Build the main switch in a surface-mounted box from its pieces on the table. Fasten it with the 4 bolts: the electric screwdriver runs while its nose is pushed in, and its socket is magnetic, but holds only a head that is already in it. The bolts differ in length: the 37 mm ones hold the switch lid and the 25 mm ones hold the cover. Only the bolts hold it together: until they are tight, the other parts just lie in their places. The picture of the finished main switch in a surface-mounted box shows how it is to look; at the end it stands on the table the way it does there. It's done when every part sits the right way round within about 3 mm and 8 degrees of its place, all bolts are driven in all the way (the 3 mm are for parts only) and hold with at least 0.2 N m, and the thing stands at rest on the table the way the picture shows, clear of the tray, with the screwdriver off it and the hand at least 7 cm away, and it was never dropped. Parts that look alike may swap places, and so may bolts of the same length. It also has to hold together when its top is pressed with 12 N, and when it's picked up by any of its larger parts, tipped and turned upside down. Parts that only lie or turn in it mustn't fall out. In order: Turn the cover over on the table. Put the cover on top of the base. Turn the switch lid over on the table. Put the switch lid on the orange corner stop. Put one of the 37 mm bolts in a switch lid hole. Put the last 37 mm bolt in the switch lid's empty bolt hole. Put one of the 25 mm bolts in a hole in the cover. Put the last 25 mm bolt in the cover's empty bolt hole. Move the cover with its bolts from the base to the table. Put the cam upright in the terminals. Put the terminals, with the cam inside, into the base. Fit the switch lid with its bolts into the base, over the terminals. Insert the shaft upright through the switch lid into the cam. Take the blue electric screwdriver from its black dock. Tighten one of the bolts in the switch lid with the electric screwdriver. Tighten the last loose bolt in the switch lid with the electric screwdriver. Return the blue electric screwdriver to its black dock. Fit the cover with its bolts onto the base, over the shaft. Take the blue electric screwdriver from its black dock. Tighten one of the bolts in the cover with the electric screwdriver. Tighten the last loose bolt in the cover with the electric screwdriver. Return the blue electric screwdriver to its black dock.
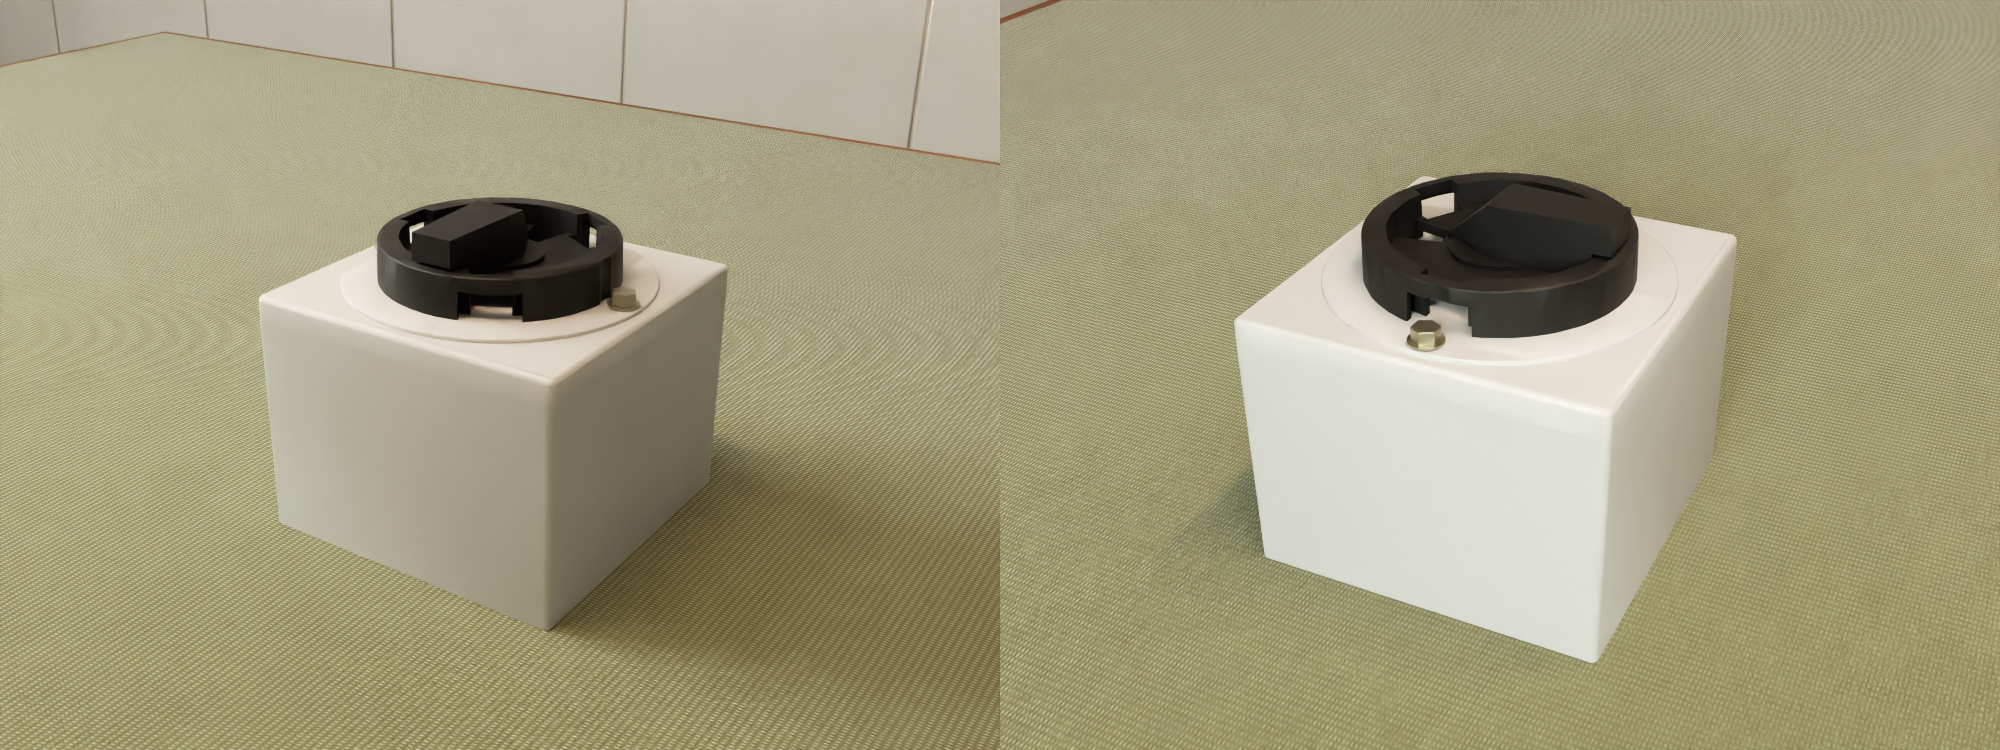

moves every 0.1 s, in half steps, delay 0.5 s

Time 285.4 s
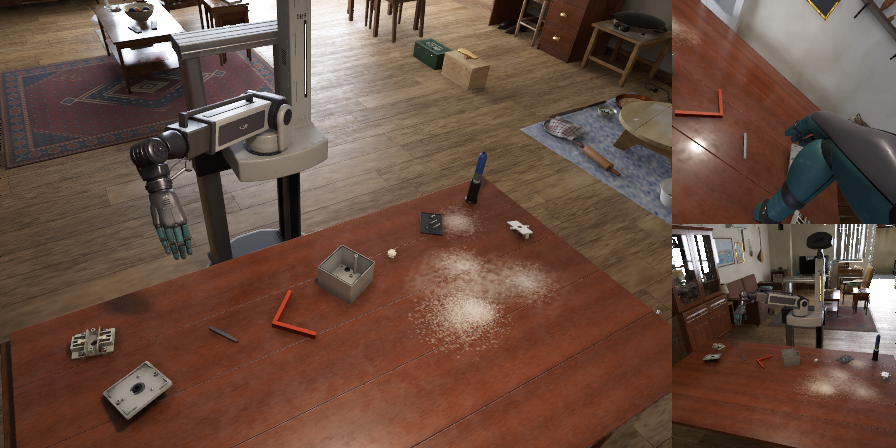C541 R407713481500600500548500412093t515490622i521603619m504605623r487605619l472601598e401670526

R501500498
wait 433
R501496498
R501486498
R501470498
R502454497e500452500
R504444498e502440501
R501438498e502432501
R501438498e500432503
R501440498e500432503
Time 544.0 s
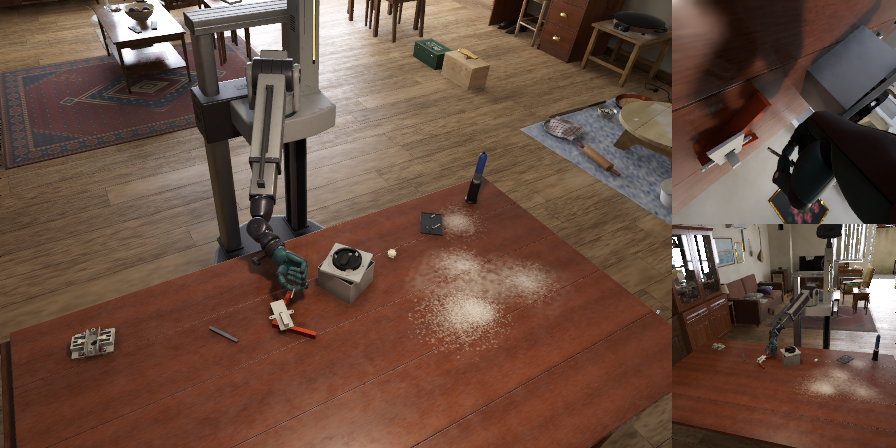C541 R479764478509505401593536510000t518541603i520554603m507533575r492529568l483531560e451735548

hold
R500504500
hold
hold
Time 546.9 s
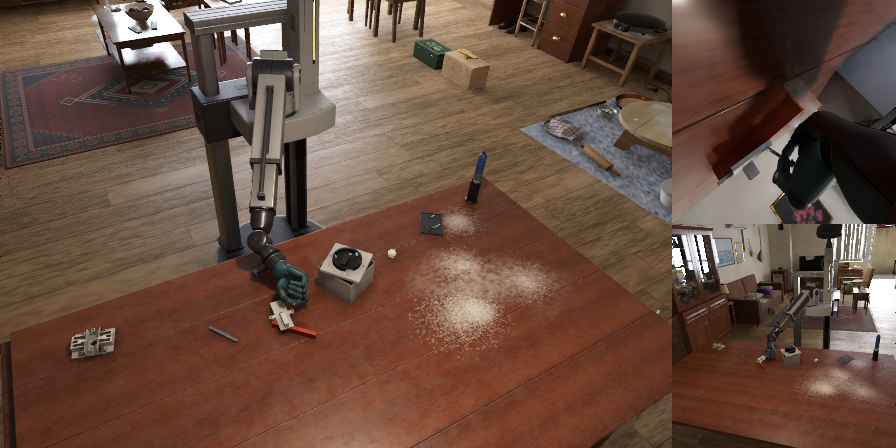C541 R480770475510506401592537511000t518541603i520554603m507533575r492529568l483531560e451740543

R500500497502500497500
R500502497506500495500
R497502498509500491500
hold
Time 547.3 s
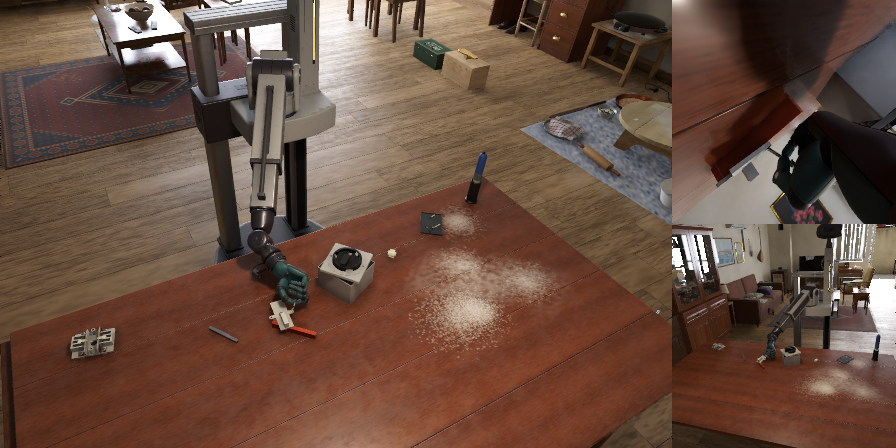C541 R480770475510506401592537511000t518541603i520554603m507533575r492529568l483531560e451741543

R500500497502500497500
hold
hold
hold
hold
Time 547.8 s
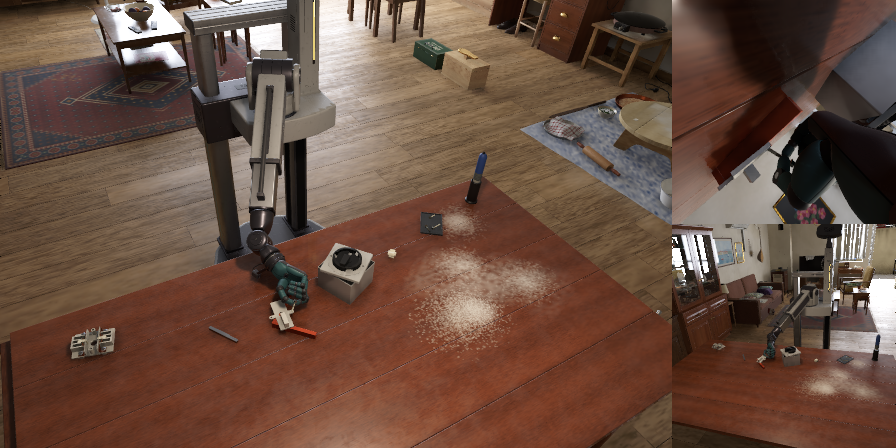C541 R479770475510510401594533512000t518541603i520554603m507533575r492529568l483531560e450740542

hold
hold
hold
hold
hold
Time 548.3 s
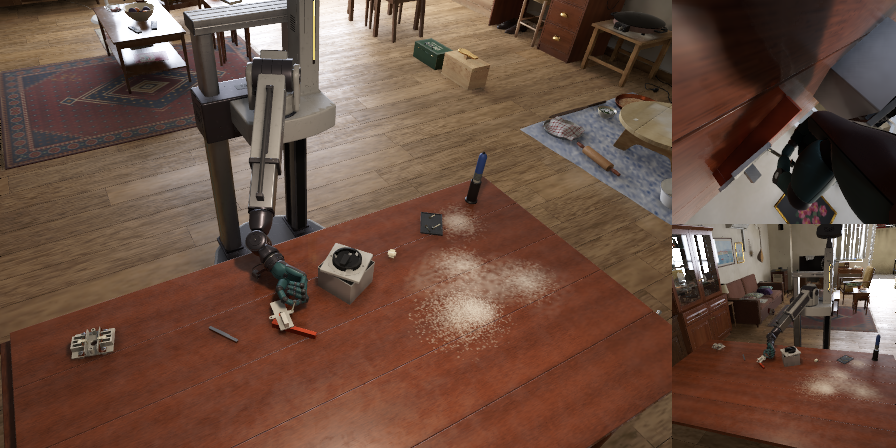C541 R480770475510510401594532513000t518541603i520554603m507533575r492529568l483531560e450740542

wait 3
R498500499504500495500
R497502498510500490500
R496502495514500488500
R496500495513500485500
R498500496513500485500
R497500498512500487500
R495502496511500485500
R496502495512500484500
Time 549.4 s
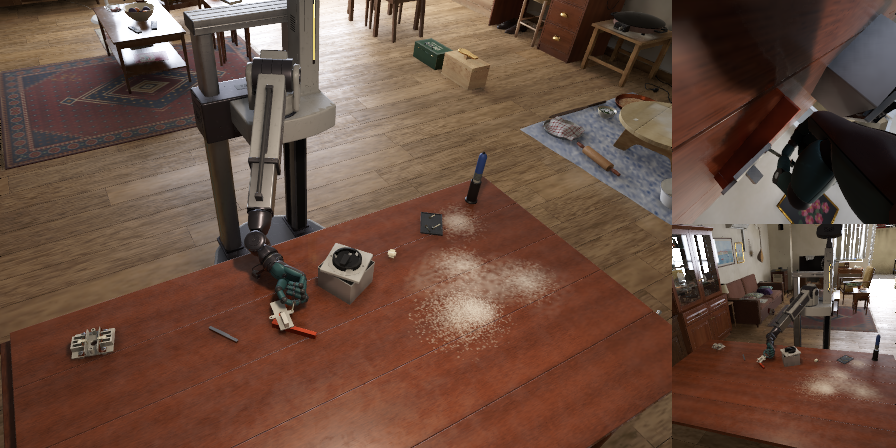C541 R479771474510515402596526514000t518541603i520554603m507533575r492529568l483531560e449740541

R498504496511500488500
R500504497510500497500
R500506497507500500500
R501506496506500502500
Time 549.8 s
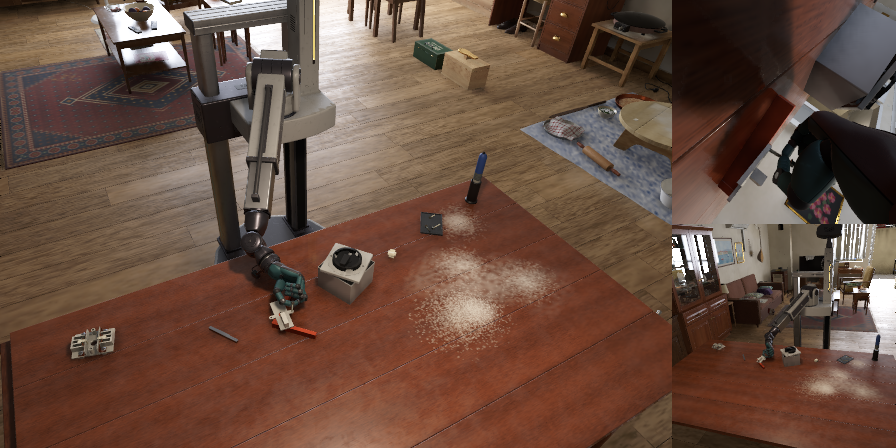C541 R478771474512522403598514516000t518541603i520554603m507533575r492529568l483531560e447740539

R500504497504500501500
hold
hold
Rt499502498
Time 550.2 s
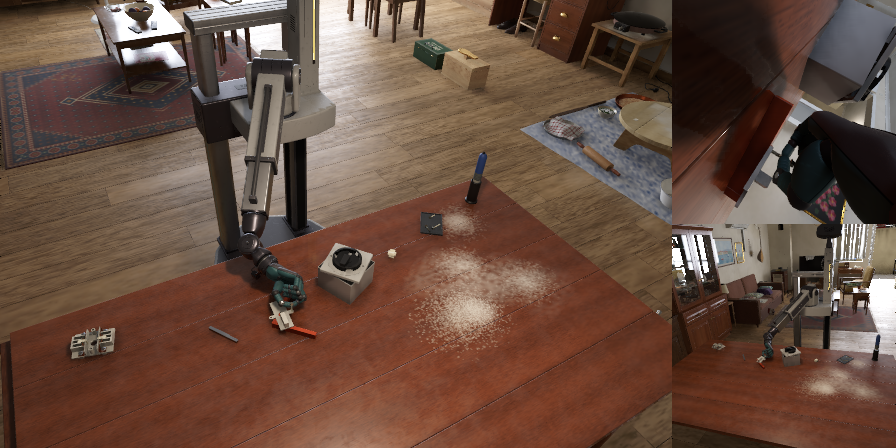C541 R478772473514528405598508517000t518541603i520554603m507533575r492529568l483531560e446740537

hold
Rt499502499
Rt500501499i500499499l500500501
Rt501500500i500499500r500500501l501500500
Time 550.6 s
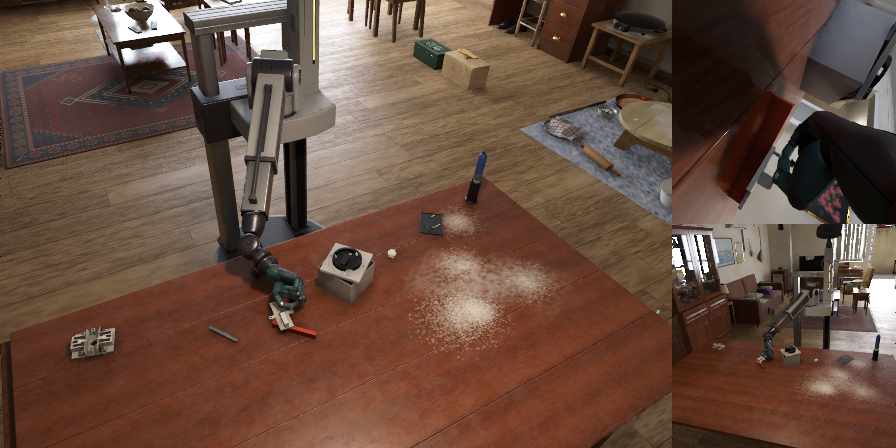C541 R478772473513530406598508517000t518541603i520554603m507533575r492529568l483531560e446740537

Ri500501500r500500501l501500500
Rt501499500r500500499l501500500
Rt500498501i500502500r500500499l499500500
Rt500498500l499500500
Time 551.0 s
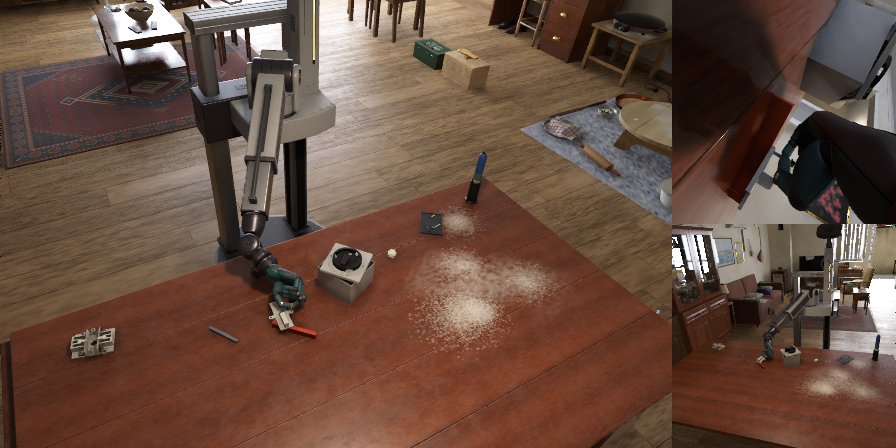C541 R478772473513530406598508517000t517541603i520554603m507533575r492529568l483531561e446740537

Rt500494501i499506502m500501503r500500503l500500502
Rt499493499i498509502m500502507r499500505l501500505
Rt499492499i498510502m500502507r499500505l501500506
Rt499493500m499502507l500501504
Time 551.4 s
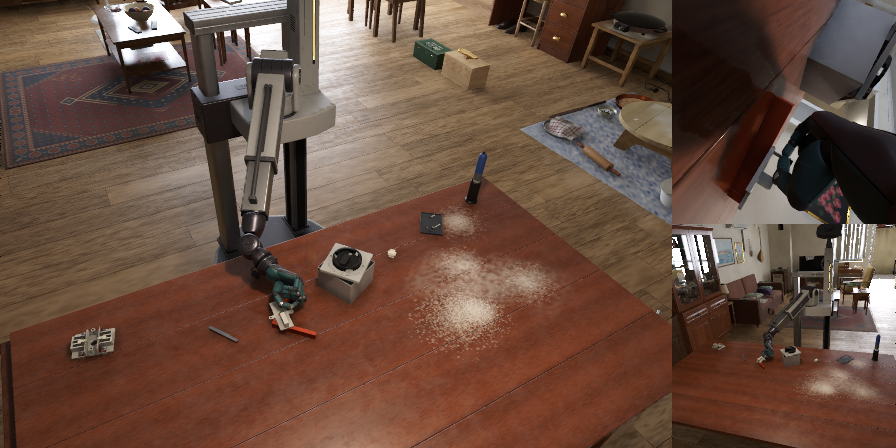C541 R478772473513530406598508517000t518540604i520555603m507533575r492529568l482530560e446740537

Rt500496501r500501503l500501503
Rm500501503r500501503
Rm500501502l500501504
Rr500501502l500501502
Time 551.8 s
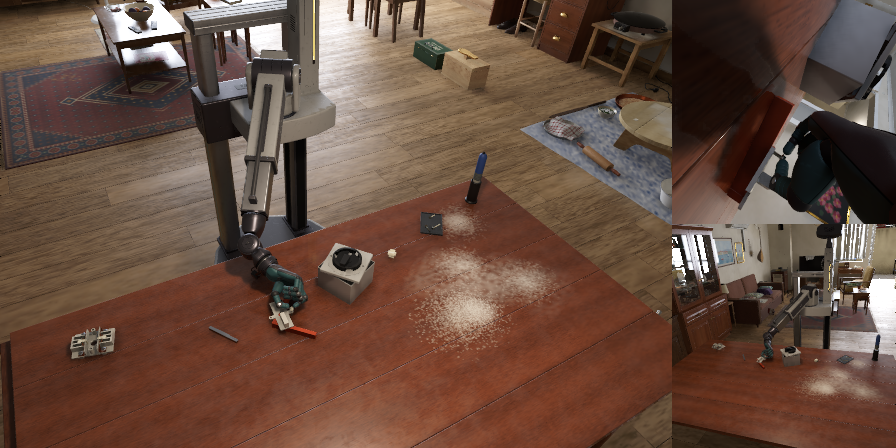C541 R478772473513530406598508517002t518532603i518564605m507534582r492529573l483530565e446740537

Rl500501502
Rr500501501l500501502
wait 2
Rl500500501
hold
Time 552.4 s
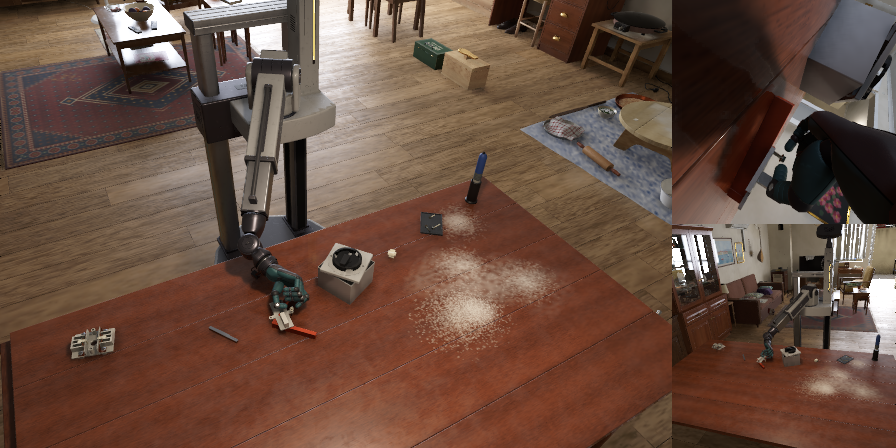C541 R478772473513530406598508517007t518529604i518566605m506536586r492532578l482532570e446740537

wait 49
R502498501499500502500
R500488507495500506500
R498476516491500513500
R498462523485500521500
R501452526478500526500
R512448521476496527500
R525446513476490527500
R536444504476484527500
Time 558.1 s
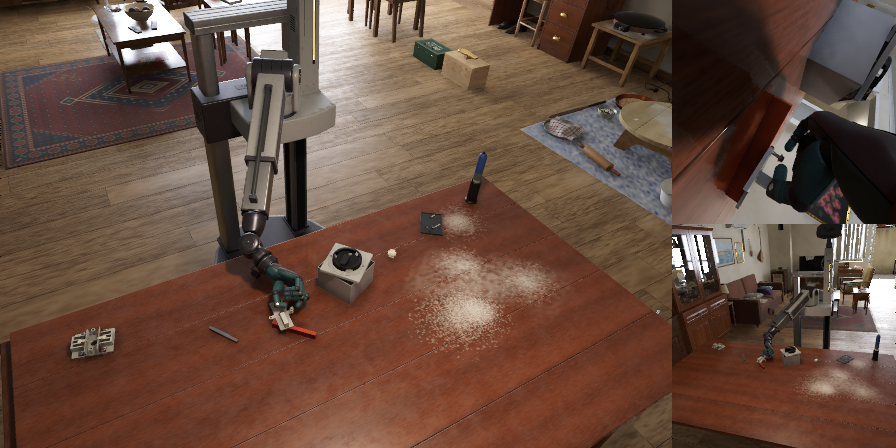C541 R478770475512527405598513516007t518529604i518566605m506536586r492532578l482532570e446737539

R546442498476482527500
R548442495477480525500
R547444497477480525500
R547450500477480525500
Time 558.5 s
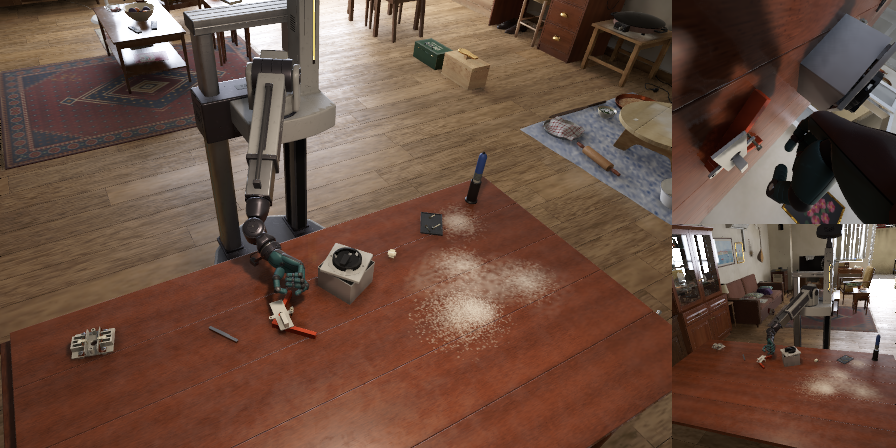C541 R480758479511513402593535515007t518529604i518566605m506536586r492532578l482532570e450728546

R545454503477480525500
R544460504477480525500
R543464509478480524500
R542470510478480524500
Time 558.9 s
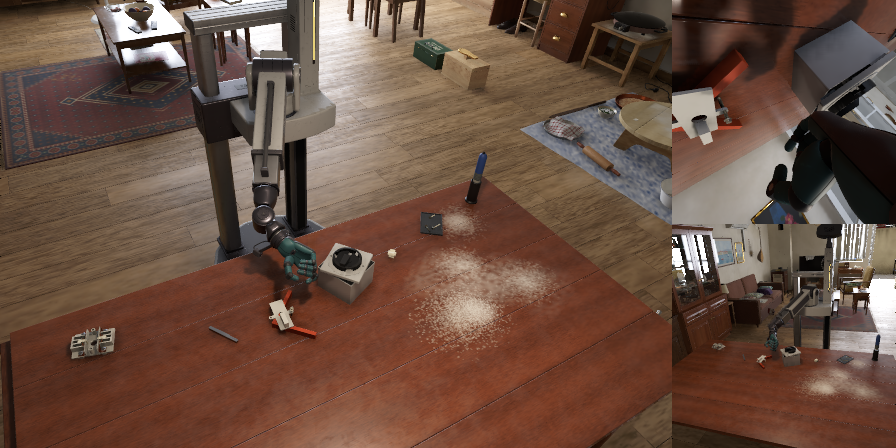C541 R488747479522501402583552519007t518529604i518566605m506536586r492532578l482532570e456719546

R542472513477480525500
R542474513477480525500
R542476513477480525500
R539476514477480525500
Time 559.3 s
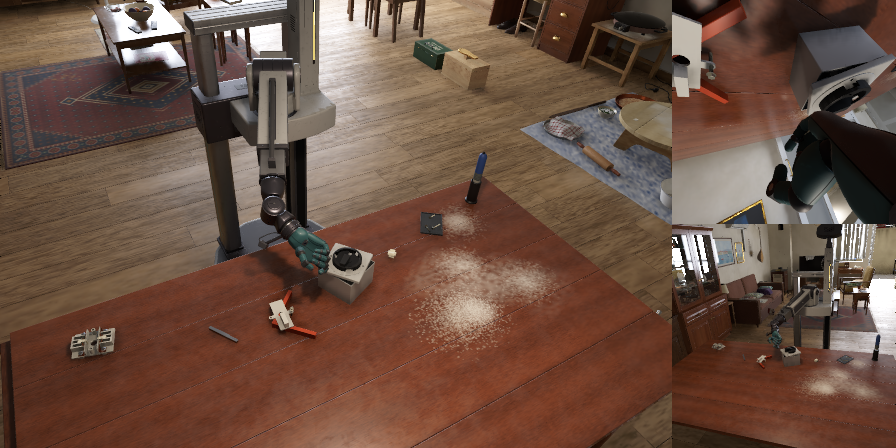C541 R500736481539490408567572520007t518529604i518566605m506536586r492532578l482532570e462711546

R540476517477480525500
R540480517477480525500
R540482517477480525500t500503500i501497499
R540482517478480524500t500502499
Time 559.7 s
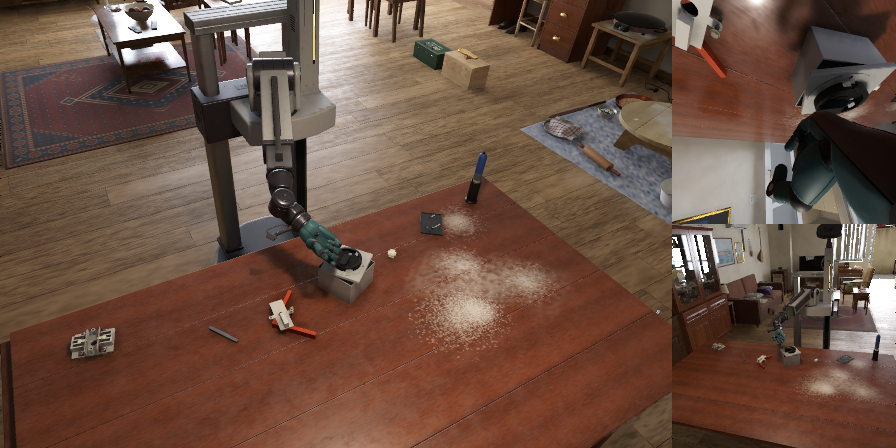C541 R509731484554483417550586515007t518529604i518566605m506536586r492532578l482532570e467707547

R540484517478480524500t500507498i501493497m500499497r500499496l501500498
R539484518477478525500t501510496i502490495m500498496l501499496
R539486518477478525500m500498496r500499496l502499496
R539488518478480524500t500497502i499504502m500501503r500500502l500501502
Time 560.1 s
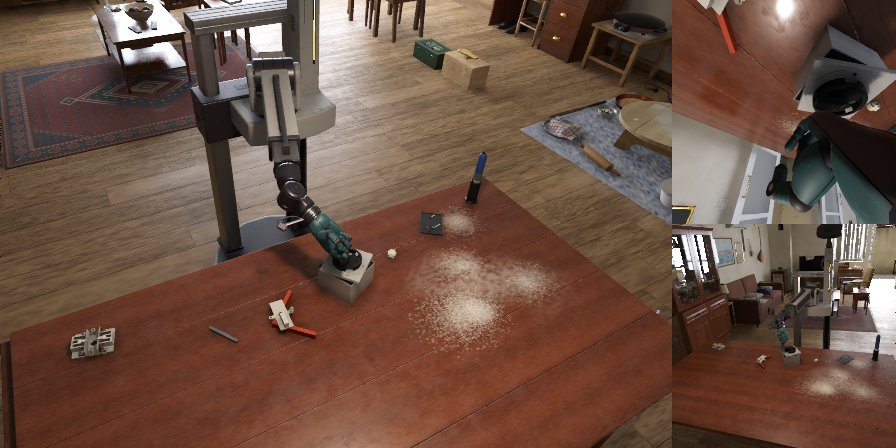C541 R517726488567482428533594507007t518529604i518566605m506536586r492532578l482532570e473702549

R539490521478480524500m500501503l500501502
R538490520476478522500t499493503
R538492520476478522500m500501502l500500502
R536494521478478524500m500501501l500500502
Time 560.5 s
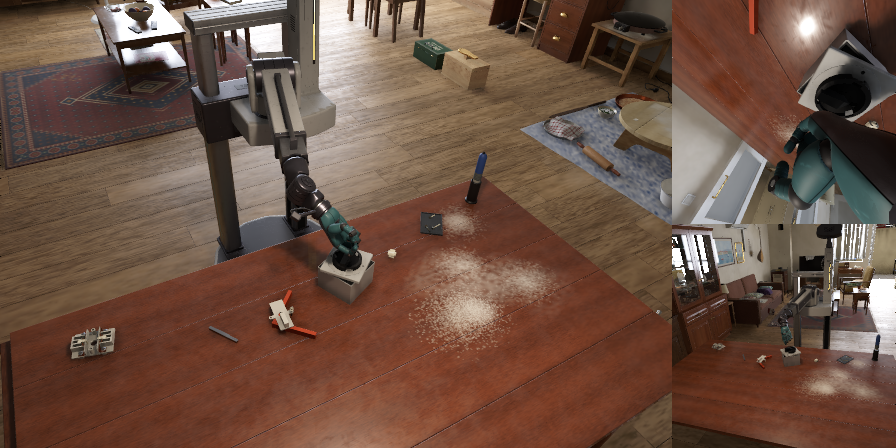C541 R527722493581485444513599492000t518539601i520556601m506534583r492531575l483531567e478698550

R538494523478478524500
R538494523478478521500
R538496523478476521500
R537498524476476522500
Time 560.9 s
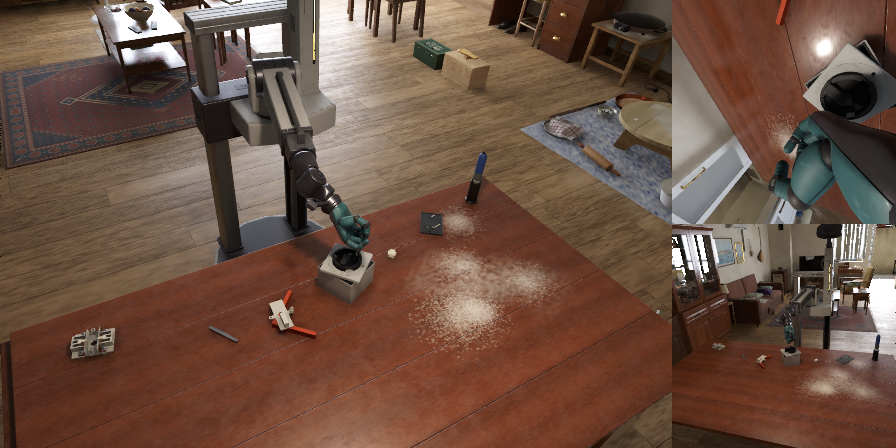C541 R534721498590490458500598478001t518533604i518563604m506535586r492531578l482532569e484695552

R537500524476476522500
R536502526479476522500
R537502527479476522500
R537502527478476521500
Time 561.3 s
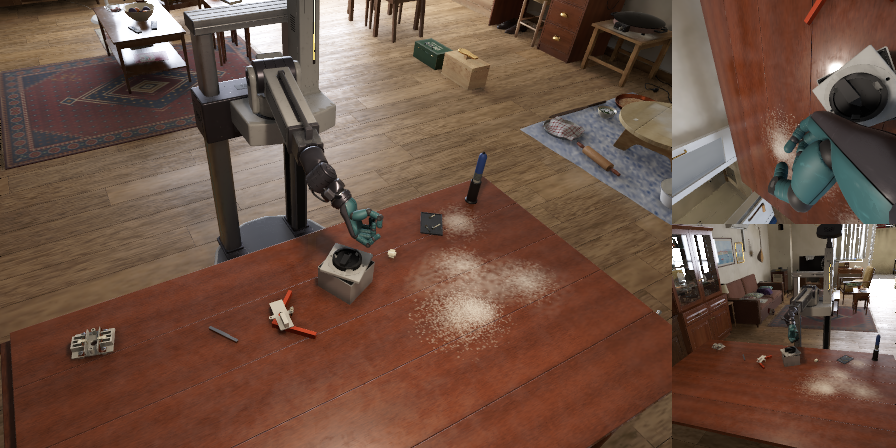C541 R544720504597501476489591459003t518532604i518564605m506536587r492531578l482532570e490692554

R537502527478476521500
R536504529478476521500
R536508529478476521500
R535510530478474521500
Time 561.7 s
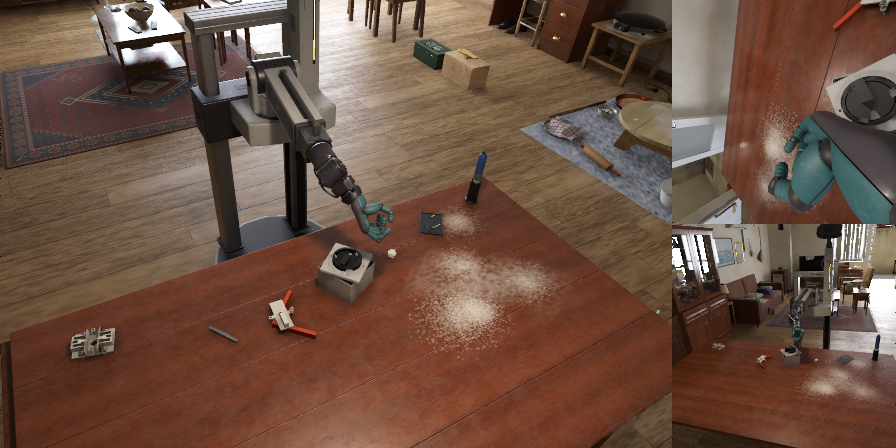C541 R551720510599513490483581444003t518532604i518564605m506536587r492531578l482532570e496690556

R537512531479474522500
R535512530480474520500
R535514530479474519500
R534514532479474519500
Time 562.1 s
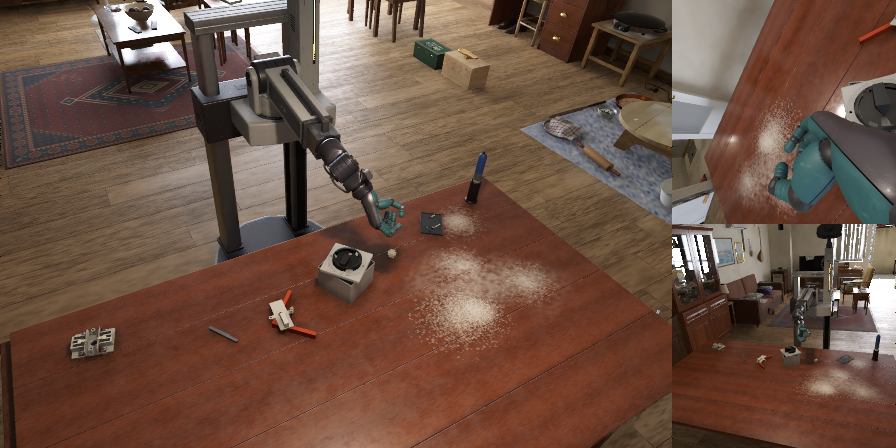C541 R558722517596528503483568429003t518532604i518564605m506536587r492531578l482532570e503689559

R534516535480474520500
R534516535480472520500
R534518535480472520500
R534520535480472520500
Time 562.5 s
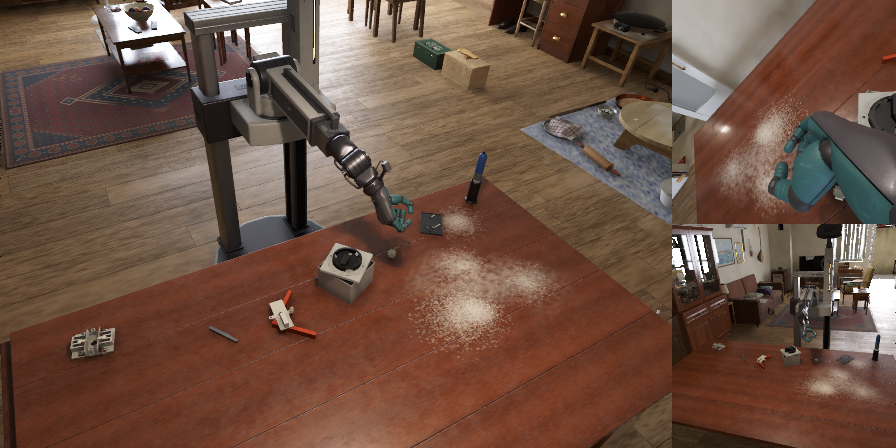C541 R566725524589543515488553416003t518532604i518564605m506536587r492531578l482532570e510689563

R534522535479472519500
R533524536479472519500
R533524536482472519500
R530526537483472520500
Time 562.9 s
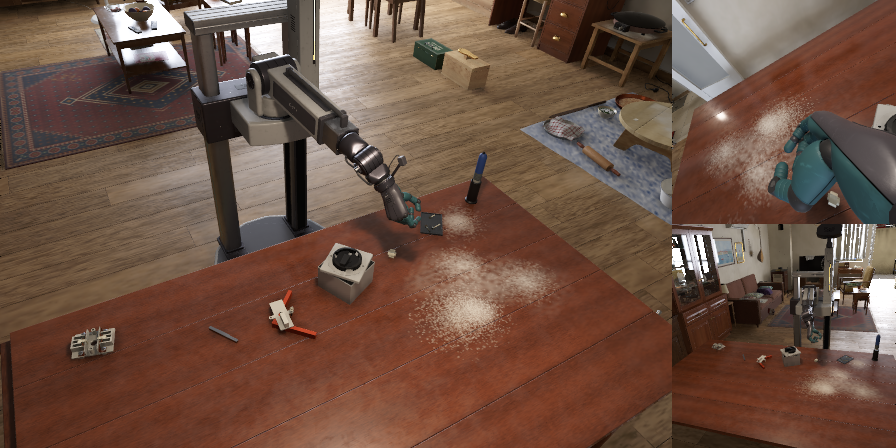C541 R574729533575561525501537407003t518532604i518564605m506536587r492531578l482532570e518689567

R530528537482472519500
R531530539482470519500
R530532541484470518500
R530538541483470520500
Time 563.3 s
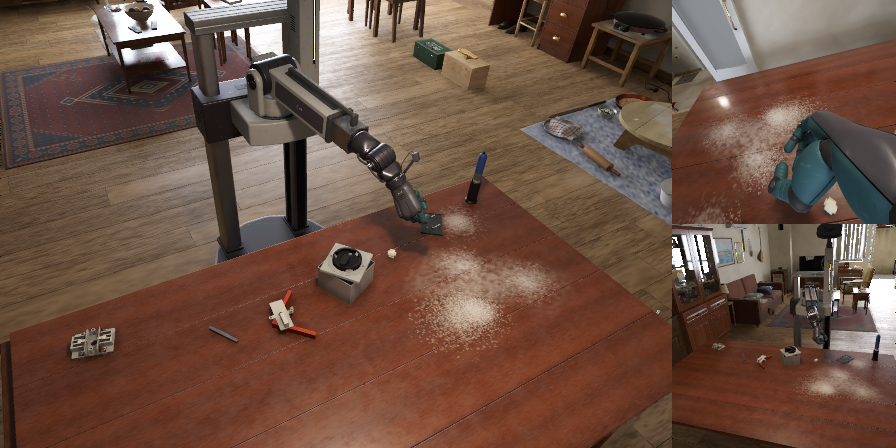C541 R579734540562573528514525404003t518532604i518564605m506536587r492531578l482532570e526690572

R528542543483470520500
R524546545486470519500
R520550547486470519500
R519556548486470519500
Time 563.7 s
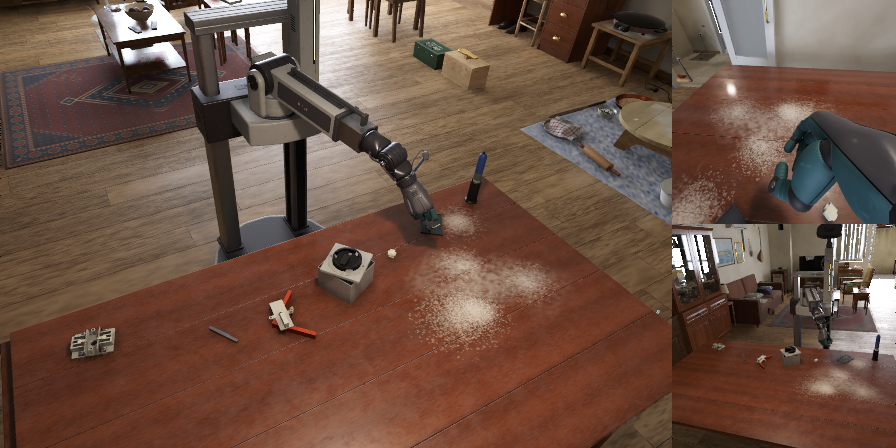C541 R586742550543586529534514407003t518532604i518564605m506536587r492531578l482532570e534693577

R520558551488470521500
R520560551489470519500
R519554546490472517500
R514540535492478514500
